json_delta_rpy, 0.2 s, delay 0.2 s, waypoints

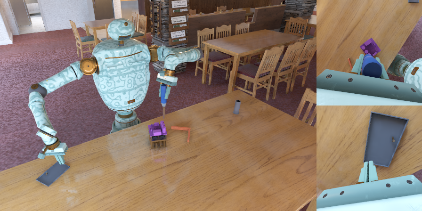R 390 -532 55, 1 10 -99, -55 -83 -9, 3. L 469 76 329, 12 -32 -94, -94 -35 0, 32. Base. Camera 1409 -492 930, -74 42 -52, 50 86 -2

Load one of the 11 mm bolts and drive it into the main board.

{"right": {"position": {"x": 14.7, "y": 94.7, "z": 20.5}, "rotation": {"roll": 16.1, "pitch": 1.8, "yaw": -15.3}, "grip": 0.00}, "left": {"position": {"x": 0.6, "y": -84.0, "z": 8.9}, "rotation": {"roll": -0.3, "pitch": 0.0, "yaw": 0.4}, "grip": 0.00}, "base": {"forward": 0.0, "left": -0.2, "turn_left": 0.0}}
